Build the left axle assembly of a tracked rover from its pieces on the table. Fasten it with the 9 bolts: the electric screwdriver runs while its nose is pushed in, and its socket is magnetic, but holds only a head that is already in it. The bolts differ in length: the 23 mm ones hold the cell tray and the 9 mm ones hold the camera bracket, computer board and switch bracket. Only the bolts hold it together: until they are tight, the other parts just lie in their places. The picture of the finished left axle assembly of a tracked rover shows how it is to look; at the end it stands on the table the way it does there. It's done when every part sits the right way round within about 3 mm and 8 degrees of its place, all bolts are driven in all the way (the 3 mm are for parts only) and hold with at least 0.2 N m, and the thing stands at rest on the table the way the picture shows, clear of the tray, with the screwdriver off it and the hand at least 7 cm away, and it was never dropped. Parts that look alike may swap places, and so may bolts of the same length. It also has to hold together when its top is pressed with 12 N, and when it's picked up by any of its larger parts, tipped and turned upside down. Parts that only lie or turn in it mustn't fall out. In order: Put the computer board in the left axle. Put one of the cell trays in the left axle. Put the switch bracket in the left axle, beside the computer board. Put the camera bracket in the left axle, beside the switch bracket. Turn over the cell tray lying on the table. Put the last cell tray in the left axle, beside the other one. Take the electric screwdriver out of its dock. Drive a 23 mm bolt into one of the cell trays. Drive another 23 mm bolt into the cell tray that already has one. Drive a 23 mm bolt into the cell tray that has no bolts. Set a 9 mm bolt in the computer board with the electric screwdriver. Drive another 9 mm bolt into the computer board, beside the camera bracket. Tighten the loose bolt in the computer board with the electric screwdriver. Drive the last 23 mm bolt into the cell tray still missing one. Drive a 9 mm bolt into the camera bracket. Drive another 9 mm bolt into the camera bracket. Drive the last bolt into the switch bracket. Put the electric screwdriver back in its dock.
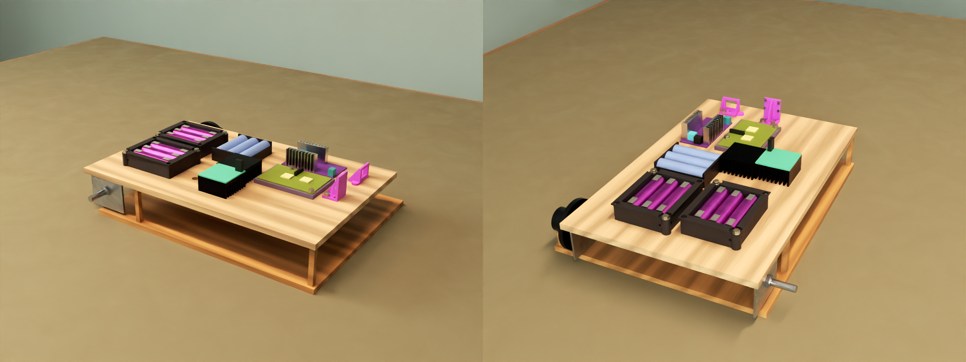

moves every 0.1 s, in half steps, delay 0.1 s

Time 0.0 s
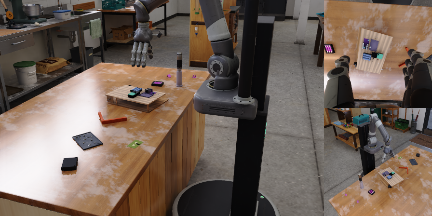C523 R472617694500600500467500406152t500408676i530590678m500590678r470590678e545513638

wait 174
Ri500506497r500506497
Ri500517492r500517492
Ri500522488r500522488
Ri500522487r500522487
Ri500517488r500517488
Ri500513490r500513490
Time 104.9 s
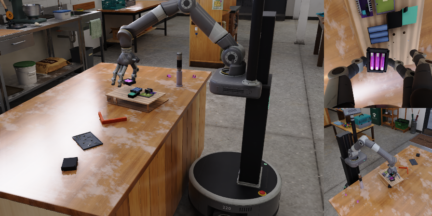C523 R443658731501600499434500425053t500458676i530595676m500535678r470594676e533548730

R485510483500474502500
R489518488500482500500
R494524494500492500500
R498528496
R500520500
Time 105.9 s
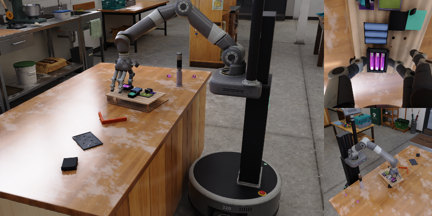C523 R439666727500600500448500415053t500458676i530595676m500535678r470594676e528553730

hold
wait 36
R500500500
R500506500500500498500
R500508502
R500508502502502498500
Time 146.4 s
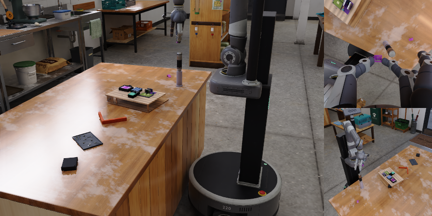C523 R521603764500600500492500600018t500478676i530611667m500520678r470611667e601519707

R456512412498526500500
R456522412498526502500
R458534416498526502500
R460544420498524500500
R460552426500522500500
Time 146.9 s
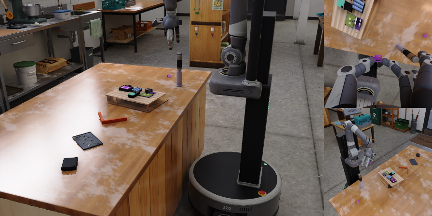C523 R509609740500600500517500598018t500478676i530611667m500520678r470611667e600519706

R461562432500520502500
R467570436498518502500
R471576441498518502500
R473580447500518502500
R474582451500516502500
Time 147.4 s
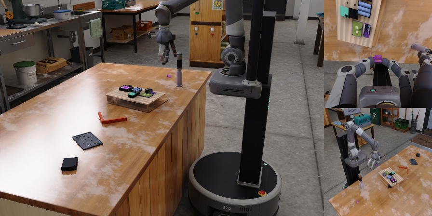C523 R500628722500600500536500593018t500478676i530611667m500520678r470611667e590519708

R474582453498514502500
R476582455500514502500
R478586457500514502500
R480582461500512504500
R485574471500508504500
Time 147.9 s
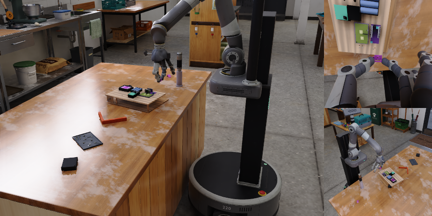C523 R493651709500600500548500587018t500478676i530611667m500520678r470611667e574522712

R491560482500506502500
R496546494
R498532502
R498518502
R498508502
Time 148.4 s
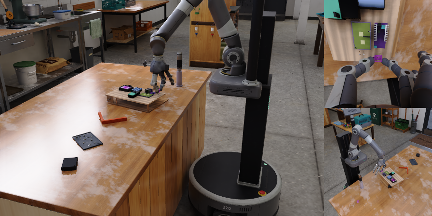C523 R491664706500600500552500586018t500478676i530611667m500520678r470611667e562526713

hold
hold
R500500500
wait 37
R502502500
R502506500
R502508500502500502500
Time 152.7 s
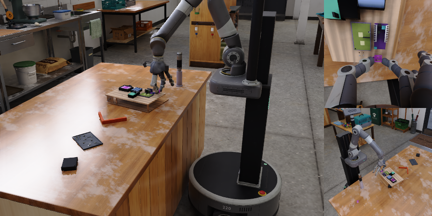C523 R491665706499600500552501586018t500478676i530611667m500520678r470611667e561527713

R500510500
R502508500502502500500
R502506502
R500504500
hold
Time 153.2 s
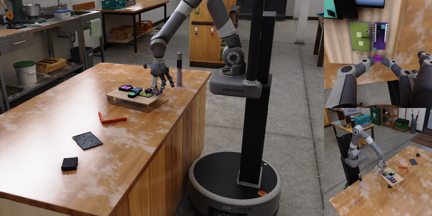C523 R492667706499600501552500585018t500478676i530611667m500520678r470611667e560527712

hold
hold
hold
hold
hold
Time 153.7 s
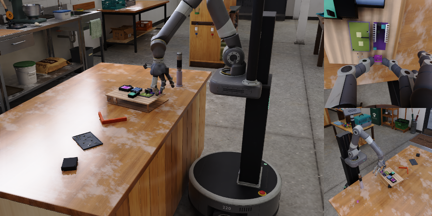C523 R492668706499600501552500585018t500478676i530611667m500520678r470611667e560527712

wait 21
Rt500502499m500497499
Rt500499500m500499500
Rt500498500m500502500
Rt500497500m500503500
Rt500496500m500504500
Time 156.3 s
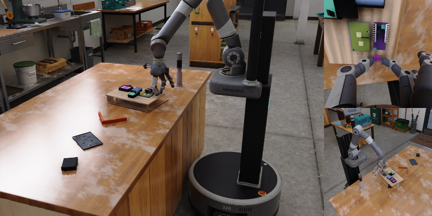C523 R492668706499600501552500585021t500477676i530611667m500521678r470611667e560527712

Rt500495500i500504497m500504500r500504497
Ri500509494r500509494
Rt500498500i500510493r500511492
Ri500509493r500508493
Rr500505496
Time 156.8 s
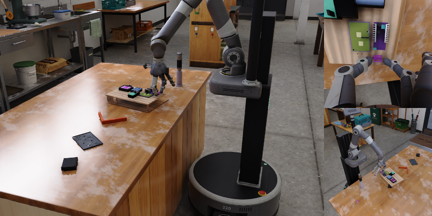C523 R492668706499600501552500585030t500472676i530620661m500525678r470620661e560527712

Ri500504497
Rr500502498
hold
Rr500501499
hold
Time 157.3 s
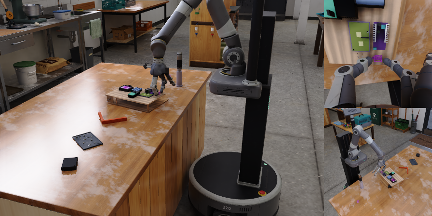C523 R492668706499600501552500585030t500472676i530625657m500525678r470621660e560527712

Rr500503497
R500496500r500504496
R500490500
R500478500
R500468498
R500466498
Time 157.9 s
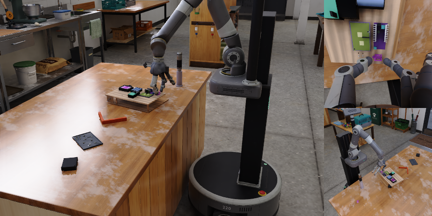C523 R491665706499600501552500585030t500472676i530625657m500525678r470621660e562526712

R500470500
R500480500
hold
hold
hold
